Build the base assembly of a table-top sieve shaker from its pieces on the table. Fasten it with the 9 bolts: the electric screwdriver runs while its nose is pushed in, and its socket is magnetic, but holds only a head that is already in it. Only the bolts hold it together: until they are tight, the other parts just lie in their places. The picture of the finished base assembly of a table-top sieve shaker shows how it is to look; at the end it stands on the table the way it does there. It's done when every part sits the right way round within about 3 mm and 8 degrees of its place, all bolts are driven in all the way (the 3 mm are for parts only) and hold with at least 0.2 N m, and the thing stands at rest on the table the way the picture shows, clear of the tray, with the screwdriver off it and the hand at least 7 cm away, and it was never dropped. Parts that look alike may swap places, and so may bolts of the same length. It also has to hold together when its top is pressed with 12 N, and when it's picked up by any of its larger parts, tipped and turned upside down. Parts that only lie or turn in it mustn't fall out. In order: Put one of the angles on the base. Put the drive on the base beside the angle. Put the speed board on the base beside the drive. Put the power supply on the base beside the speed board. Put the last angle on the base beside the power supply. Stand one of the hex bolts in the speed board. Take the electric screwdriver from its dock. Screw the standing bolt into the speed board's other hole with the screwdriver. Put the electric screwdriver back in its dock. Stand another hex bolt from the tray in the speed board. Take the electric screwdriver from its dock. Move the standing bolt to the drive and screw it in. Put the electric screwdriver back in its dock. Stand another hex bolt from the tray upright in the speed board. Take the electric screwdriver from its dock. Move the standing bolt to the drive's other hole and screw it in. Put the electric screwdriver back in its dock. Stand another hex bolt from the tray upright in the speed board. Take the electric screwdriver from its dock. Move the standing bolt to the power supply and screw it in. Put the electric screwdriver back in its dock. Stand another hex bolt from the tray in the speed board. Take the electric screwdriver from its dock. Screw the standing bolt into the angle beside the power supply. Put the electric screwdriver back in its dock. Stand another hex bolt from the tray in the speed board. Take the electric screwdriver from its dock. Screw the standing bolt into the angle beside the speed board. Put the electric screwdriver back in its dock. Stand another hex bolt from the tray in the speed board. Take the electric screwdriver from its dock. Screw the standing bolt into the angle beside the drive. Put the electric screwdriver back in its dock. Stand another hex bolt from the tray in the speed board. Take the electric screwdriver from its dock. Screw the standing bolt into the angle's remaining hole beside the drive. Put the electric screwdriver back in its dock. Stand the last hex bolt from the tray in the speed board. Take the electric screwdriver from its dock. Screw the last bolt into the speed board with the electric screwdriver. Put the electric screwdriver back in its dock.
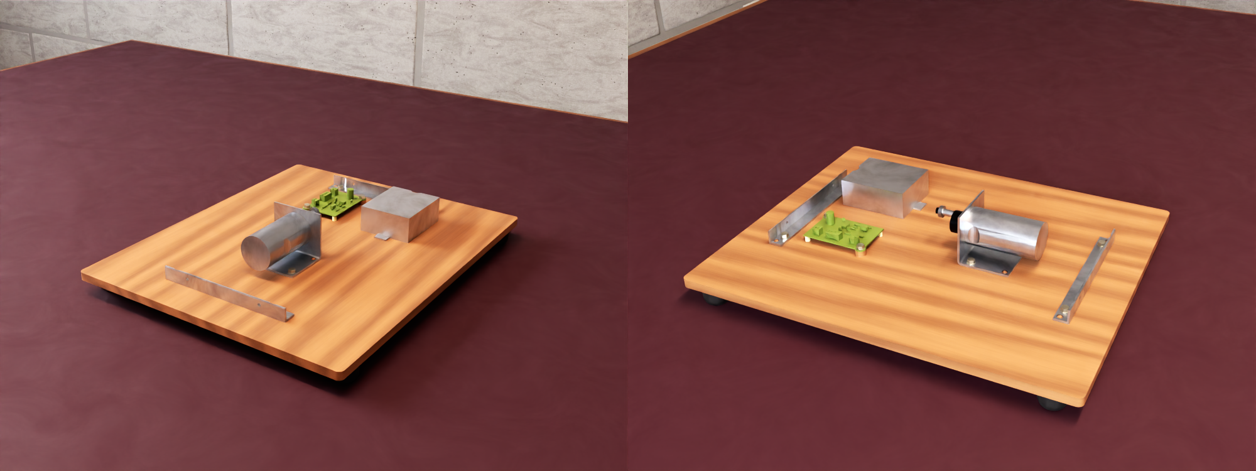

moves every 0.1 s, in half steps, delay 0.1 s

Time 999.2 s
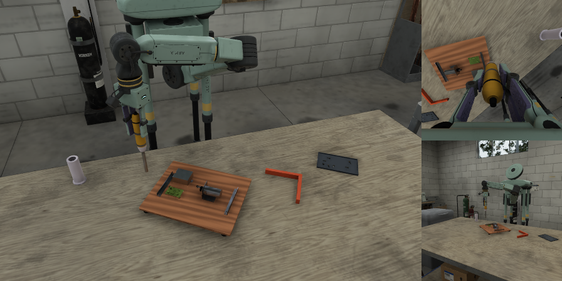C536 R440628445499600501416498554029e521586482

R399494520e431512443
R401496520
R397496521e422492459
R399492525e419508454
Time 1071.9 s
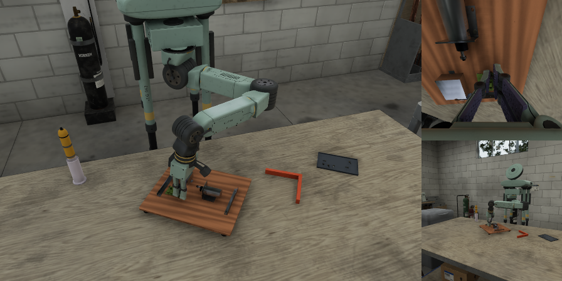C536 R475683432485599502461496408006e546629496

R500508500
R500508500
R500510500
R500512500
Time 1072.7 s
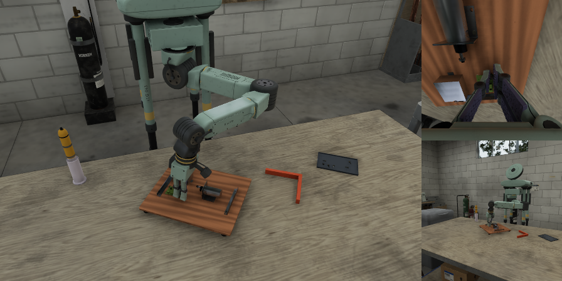C536 R475684432484599502461495408006e546629496

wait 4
R501512502
R498508501
R498504501e499506498
R499498503
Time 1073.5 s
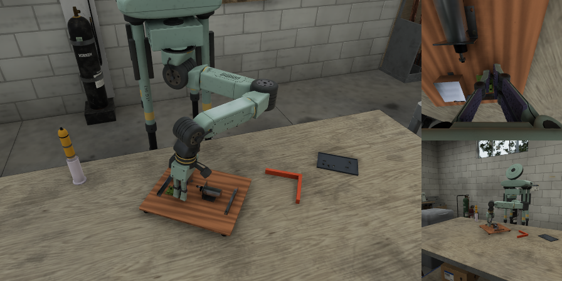C536 R475684432485599502461496408006e546629496

R499494503
R498490501
R497492499
hold
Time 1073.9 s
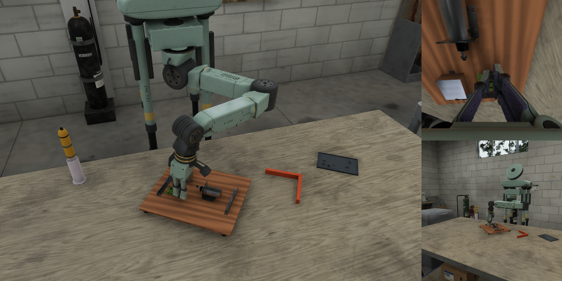C536 R474683432485599502461496408006e546629496

R500498500
hold
R500500500
hold
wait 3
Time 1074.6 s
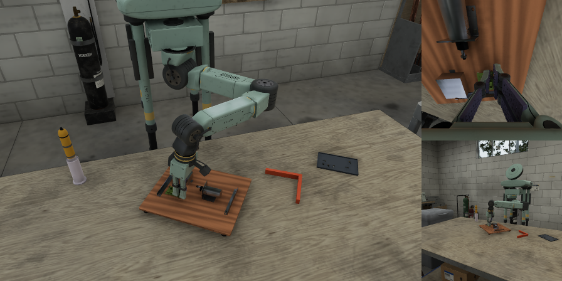C536 R474682432485599502461496408006e546629496

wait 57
R500502500
R498506501
R500506500
R500504500
hold
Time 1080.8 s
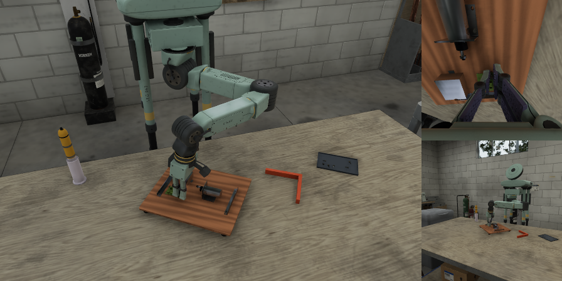C536 R474683432485599502461496408006e546629496

R500502500
hold
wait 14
R501498497499500503500
hold
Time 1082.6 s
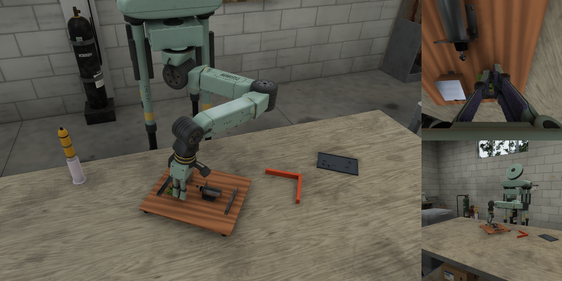C536 R474683432485599502461495408006e546629496

hold
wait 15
R501500502499500503500
hold
hold
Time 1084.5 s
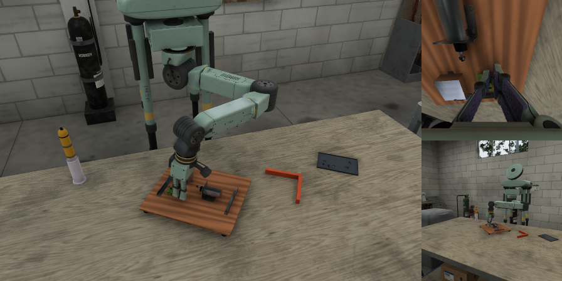C536 R475683432483599501461494408006e547630497

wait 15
R500502500
R500506500
R500506500
R500504500
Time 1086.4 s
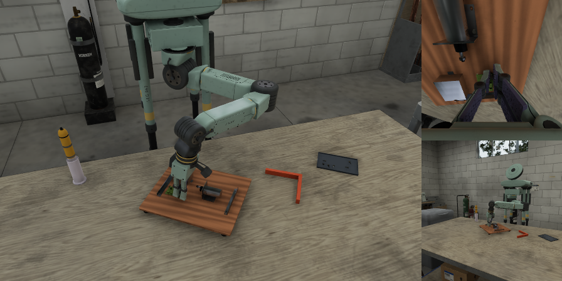C536 R475684432483599501461494408006e547631497

R500506500
R500506500
R501504502
R501504502
